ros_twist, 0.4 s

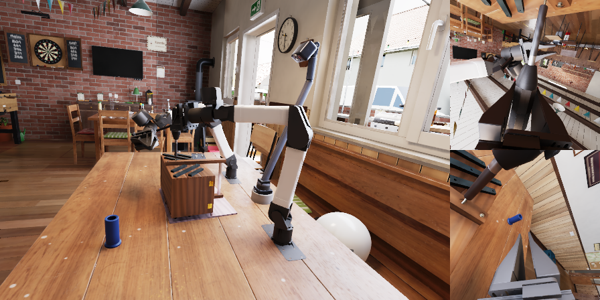R 498 -40 245, 20 93 -31, 39 22 89, 14. L 403 -23 325, 70 -69 -17, 70 71 0, 34. Camera 474 923 483, -28 -93 -24, -96 27 7

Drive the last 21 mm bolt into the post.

right_twist: {linear: {x: 0.000, y: 0.000, z: -0.001}, angular: {x: 0.00, y: 0.00, z: 0.00}}
right_gripper: {position: 0.014}
left_twist: {linear: {x: 0.002, y: -0.002, z: -0.005}, angular: {x: 0.01, y: 0.01, z: 0.00}}
left_gripper: {position: 0.023}
